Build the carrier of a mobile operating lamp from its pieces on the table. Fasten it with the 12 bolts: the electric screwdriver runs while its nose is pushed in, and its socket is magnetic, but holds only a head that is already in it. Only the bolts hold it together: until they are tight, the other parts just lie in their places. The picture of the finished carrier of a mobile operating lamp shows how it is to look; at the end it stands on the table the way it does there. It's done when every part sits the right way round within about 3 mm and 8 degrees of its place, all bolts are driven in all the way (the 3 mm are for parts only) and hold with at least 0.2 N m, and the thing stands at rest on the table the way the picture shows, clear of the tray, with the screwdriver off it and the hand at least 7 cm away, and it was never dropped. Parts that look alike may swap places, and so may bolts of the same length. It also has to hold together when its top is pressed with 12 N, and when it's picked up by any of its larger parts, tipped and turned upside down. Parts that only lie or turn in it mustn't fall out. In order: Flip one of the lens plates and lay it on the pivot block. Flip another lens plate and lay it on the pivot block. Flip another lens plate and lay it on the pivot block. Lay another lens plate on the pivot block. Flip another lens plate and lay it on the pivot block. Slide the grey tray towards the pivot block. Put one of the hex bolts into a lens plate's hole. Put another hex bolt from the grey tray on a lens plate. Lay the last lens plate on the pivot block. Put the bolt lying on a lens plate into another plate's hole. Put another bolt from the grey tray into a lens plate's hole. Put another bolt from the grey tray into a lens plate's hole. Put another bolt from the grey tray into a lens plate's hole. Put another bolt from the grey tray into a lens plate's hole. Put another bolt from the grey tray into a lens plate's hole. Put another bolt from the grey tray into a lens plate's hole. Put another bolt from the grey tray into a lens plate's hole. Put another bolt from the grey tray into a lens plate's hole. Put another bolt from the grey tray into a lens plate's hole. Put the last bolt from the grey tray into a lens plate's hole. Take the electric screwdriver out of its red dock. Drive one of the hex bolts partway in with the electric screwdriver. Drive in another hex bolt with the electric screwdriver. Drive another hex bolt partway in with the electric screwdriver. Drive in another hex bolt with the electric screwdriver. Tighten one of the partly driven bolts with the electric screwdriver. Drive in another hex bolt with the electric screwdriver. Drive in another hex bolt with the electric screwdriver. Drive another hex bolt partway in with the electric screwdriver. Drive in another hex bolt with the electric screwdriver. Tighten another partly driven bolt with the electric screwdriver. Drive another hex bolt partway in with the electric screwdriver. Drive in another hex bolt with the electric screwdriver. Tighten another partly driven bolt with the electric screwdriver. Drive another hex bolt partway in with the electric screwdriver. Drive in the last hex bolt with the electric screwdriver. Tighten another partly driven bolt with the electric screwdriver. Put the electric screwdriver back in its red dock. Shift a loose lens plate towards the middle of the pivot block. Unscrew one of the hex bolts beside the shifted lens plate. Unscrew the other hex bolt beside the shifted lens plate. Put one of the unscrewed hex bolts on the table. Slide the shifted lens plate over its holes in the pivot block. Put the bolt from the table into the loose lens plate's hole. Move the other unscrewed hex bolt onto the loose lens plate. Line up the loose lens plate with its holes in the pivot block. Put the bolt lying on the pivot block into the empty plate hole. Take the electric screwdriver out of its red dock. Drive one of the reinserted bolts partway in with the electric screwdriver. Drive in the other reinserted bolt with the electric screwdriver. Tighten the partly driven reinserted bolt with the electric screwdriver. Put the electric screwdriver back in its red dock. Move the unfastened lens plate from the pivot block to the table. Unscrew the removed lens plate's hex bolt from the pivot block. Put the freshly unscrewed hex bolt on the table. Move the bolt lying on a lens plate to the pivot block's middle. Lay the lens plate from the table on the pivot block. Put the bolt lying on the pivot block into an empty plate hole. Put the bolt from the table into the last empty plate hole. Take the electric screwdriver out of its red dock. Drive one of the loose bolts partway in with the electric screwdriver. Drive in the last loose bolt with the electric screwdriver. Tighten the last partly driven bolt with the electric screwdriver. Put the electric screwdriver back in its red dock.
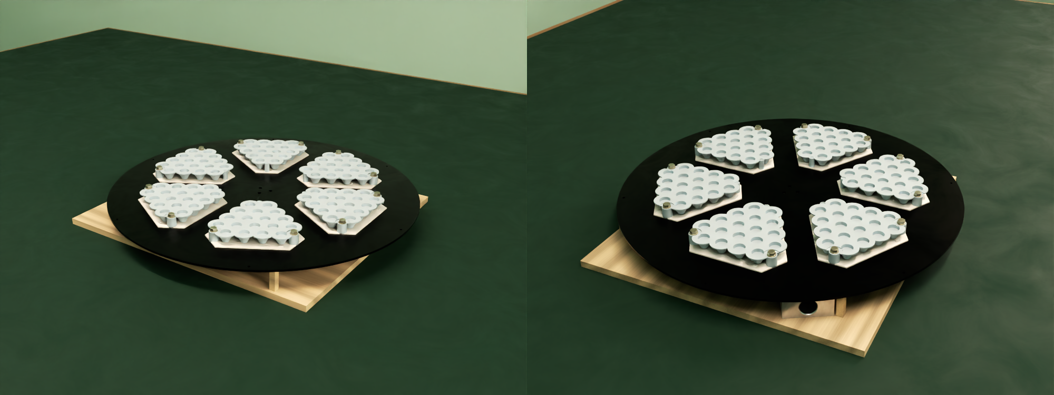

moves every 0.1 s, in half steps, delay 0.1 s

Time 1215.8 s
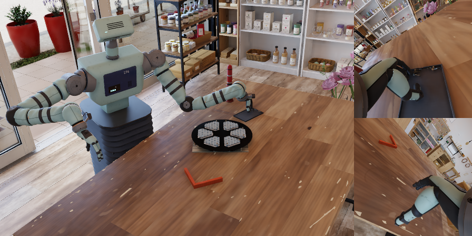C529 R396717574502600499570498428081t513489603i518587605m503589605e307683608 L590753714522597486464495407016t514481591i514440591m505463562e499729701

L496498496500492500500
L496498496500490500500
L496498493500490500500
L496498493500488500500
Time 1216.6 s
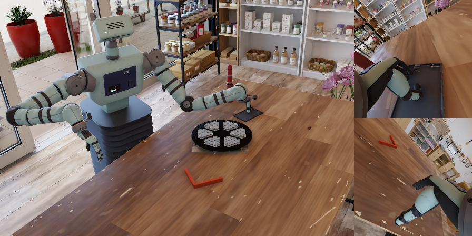C529 R396717574502600499570498428081t513489603i518587605m503589605e307683608 L588753711524597490480495402016t514481591i514440591m505463562e501725695

L500498492500484500500
L500498494499482501500
L500496494499482501500
L500496494500484500500
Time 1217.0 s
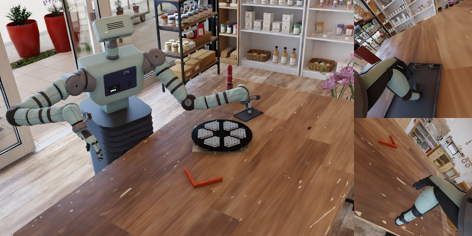C529 R396717574502600499570498428081t513489603i518587605m503589605e307683608 L588753709525597493493495400016t514481591i514440591m505463562e503721692

L500496494500486500500
L499498499500490500500
L499498499
L499498501500498500500
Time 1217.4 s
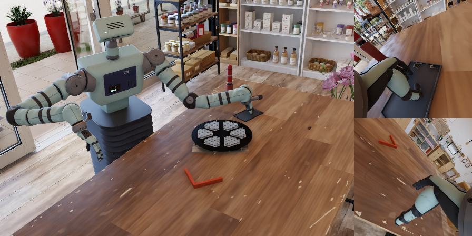C529 R396717574502600499570498428081t513489603i518587605m503589605e307683608 L588753707525597496502495400016t514481591i514440591m505463562e505719690

hold
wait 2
L499496501
L500494503
L500490506
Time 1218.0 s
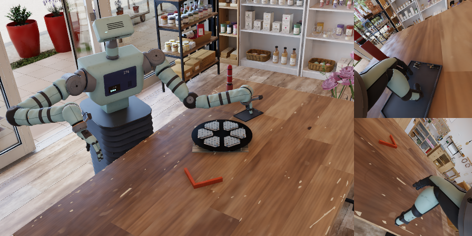C529 R396717574502600499570498428081t513489603i518587605m503589605e307683608 L588753707525597496503495400016t514481591i514440591m505463562e505719690

L496484510500494500500
L493480513500490500500
L493480513500490500500
L493482510500490500500
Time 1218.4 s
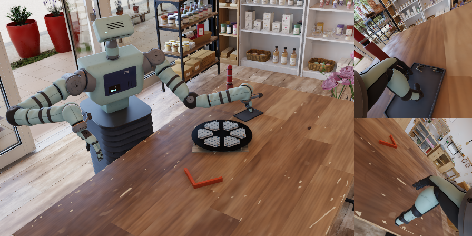C529 R396717574502600499570498428081t513489603i518587605m503589605e307683608 L588750709525597497508495400016t514481591i514440591m505463562e505718689

L494488506
L497494503500498500500
hold
L500498503
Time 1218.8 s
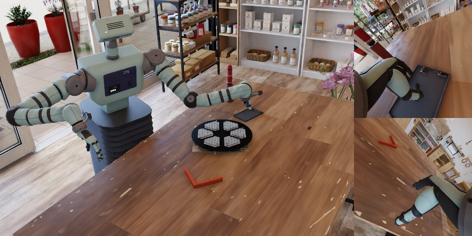C529 R396717574502600499570498428081t513489603i518587605m503589605e307683608 L587748710525597498511495401016t514481591i514440591m505463562e505717689

hold
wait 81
L501498504500508500500
L504498507500516500500
L506500509500526500500
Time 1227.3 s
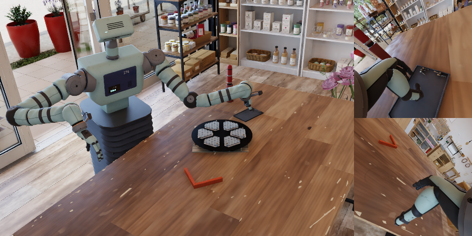C529 R396717574502600499570498428081t513489603i518587605m503589605e307683608 L587748711525597497505495400016t514481591i514440591m505463562e505718690

L510500510500532500500
L511500511500534500500
L513500513500536500500e494528537
L513502513499536499500
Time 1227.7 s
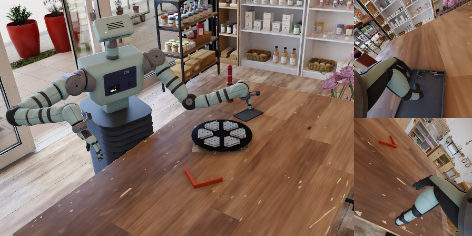C529 R396717574502600499570498428081t513489603i518587605m503589605e307683608 L590749713523597491479496402016t514481591i514440591m505463562e503724696

L513502513499532499500
L514502514500524500500
L514504517500516500500
L514504514499508499500
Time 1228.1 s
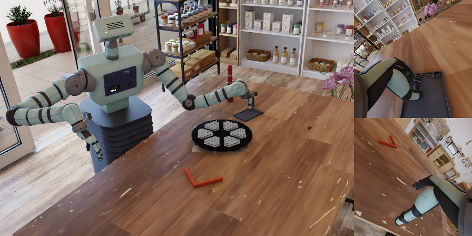C529 R396717574502600499570498428081t513489603i518587605m503589605e307683608 L594750716521597486461496408016t514481591i514440591m505463562e503727702

L510504510
L504502507
hold
hold
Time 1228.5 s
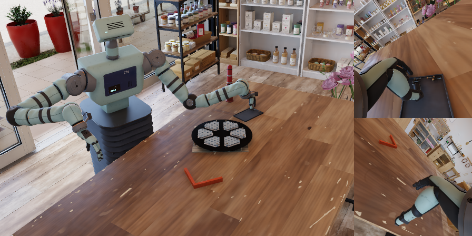C529 R396717574502600499570498428081t513489603i518587605m503589605e307683608 L595751717521597486460495408016t514481591i514440591m505463562e504727704

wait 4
L500500500
L500502500
L499504501
L499506501
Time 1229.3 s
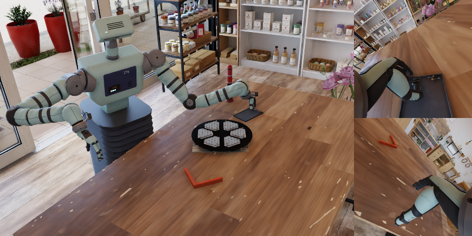C529 R396717574502600499570498428081t513489603i518587605m503589605e307683608 L595752717521597486460495408016t514481591i514440591m505463562e504727704

L499506501
L500504503
L501504501
L500502500
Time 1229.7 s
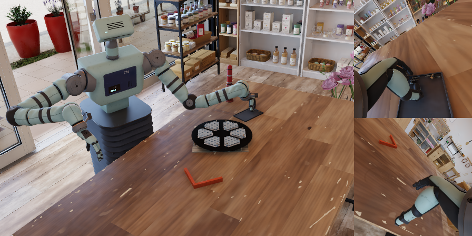C529 R396717574502600499570498428081t513489603i518587605m503589605e307683608 L596754717521597486460495408016t514481591i514440591m505463562e504728704

L499502501
hold
L499496501
hold
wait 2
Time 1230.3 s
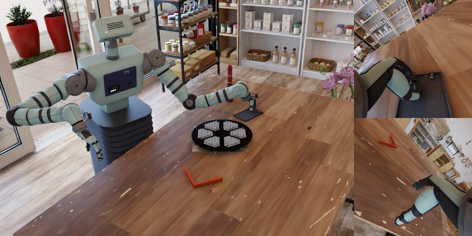C529 R396717574502600499570498428081t513489603i518587605m503589605e307683608 L596754717521597486460495408016t514481590i514440591m505463562e504728704

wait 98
L497496503
L499492504
L497490503
L496490501
L494494500
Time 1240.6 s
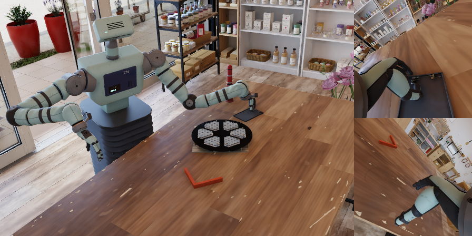C529 R396717574502600499570498428081t513489603i518587605m503589605e307683608 L595753717521597486460495408016t514481590i514440591m505463562e504728704

L493496501
hold
L497500500
L497502500
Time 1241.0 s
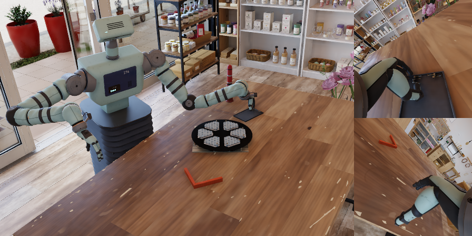C529 R396717574502600499570498428081t513489603i518587605m503589605e307683608 L594753717521597486460495408016t514481590i514440591m505463562e503728704

L499502501
L499502501
L499496501
hold
hold
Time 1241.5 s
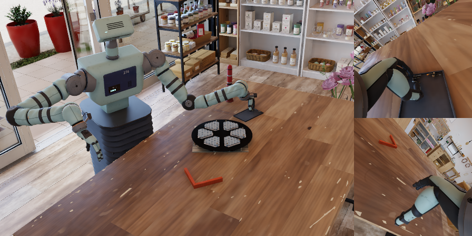C529 R396717574502600499570498428081t513489603i518587605m503589605e307683608 L594753717521597486460495408016t514481590i514440591m505463562e503728704

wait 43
L499498501
L497498500
L494498497
L493498496
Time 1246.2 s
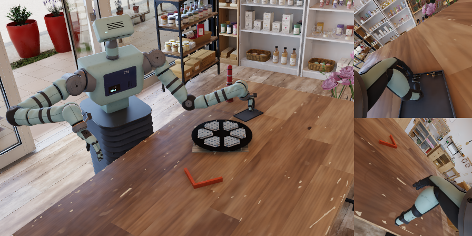C529 R396717574502600499570498428081t513489603i518587605m503589605e307683608 L594753716521597486460495408016t514481590i514440591m505463562e502729703

L493498496
L493498496
L494496497
L494496497
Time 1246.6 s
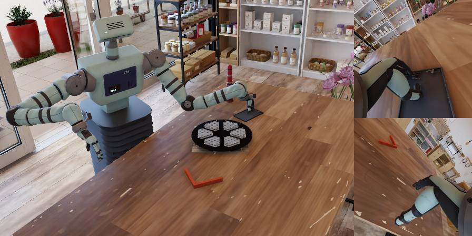C529 R396717574502600499570498428081t513489603i518587605m503589605e307683608 L592753715521597486460495408016t514481590i514440591m505463562e501729702

L493498496
L493498496
L492498497
L492498497
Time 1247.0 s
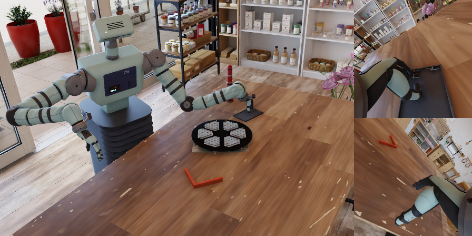C529 R396717574502600499570498428081t513489603i518587605m503589605e307683608 L591753714521597486460495408016t514481590i514440591m505463562e500730701

L493498496500498500500
L493498493500494500500
L493498493500490500500
L496498493500488500500
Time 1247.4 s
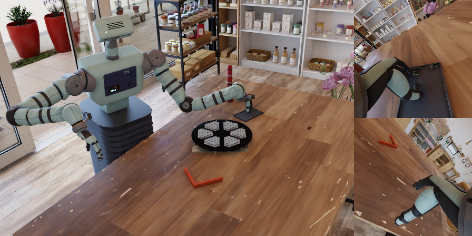C529 R396717574502600499570498428081t513489603i518587605m503589605e307683608 L589753713522597487464496407016t514481590i514440591m505463562e499729699

L497498494500486500500
L497498494500484500500
L497498491500482500500
L497496491500482500500
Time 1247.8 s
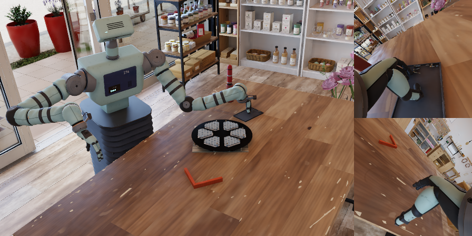C529 R396717574502600499570498428081t513489603i518587605m503589605e307683608 L589753711524597490476496403016t514481590i514440591m505463562e500727696

L497496494500484500500
L499498496500484500500
L500498494500482500500
L497498494500482500500
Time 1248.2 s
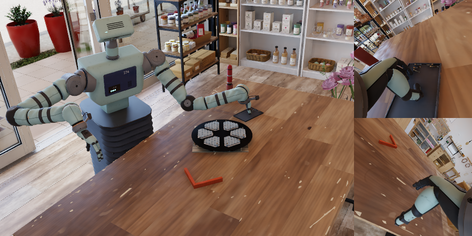C529 R396717574502600499570498428081t513489603i518587605m503589605e307683608 L588753709525597493489496401016t514481590i514440591m505463562e502723693

L497498494500482500500
L499498496500482500500
L500496494500484500500
L500496494500484500500
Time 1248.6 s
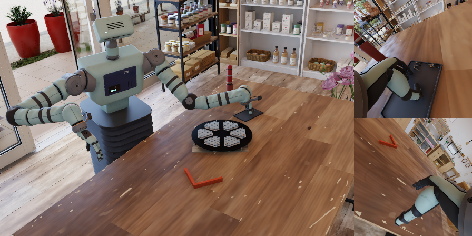C529 R396717574502600499570498428081t513489603i518587605m503589605e307683608 L588753707526597497502496400016t514481590i514440591m505463562e504719690

L500498494499486501500
L499496496500490500500
L499496499500494500500
hold
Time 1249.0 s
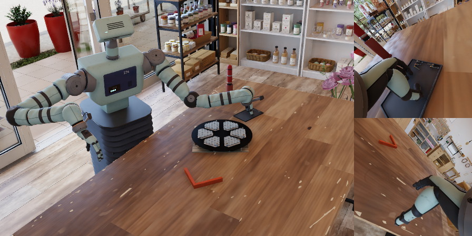C529 R396717574502600499570498428081t513489603i518587605m503589605e307683608 L588753706526597499511496401016t514481590i514440591m505463562e506716689

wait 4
L499496501
L499494504
L500488508
L500480511
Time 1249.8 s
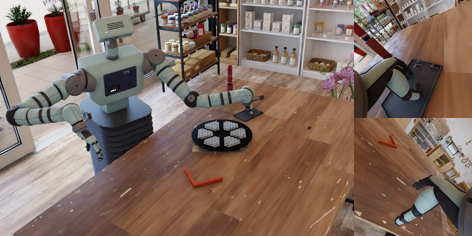C529 R396717574502600499570498428081t513489603i518587605m503589605e307683608 L588753706525597499511496401016t514481590i514440591m505463562e506716689

L498474513
L496476510
L496482507
L499490504
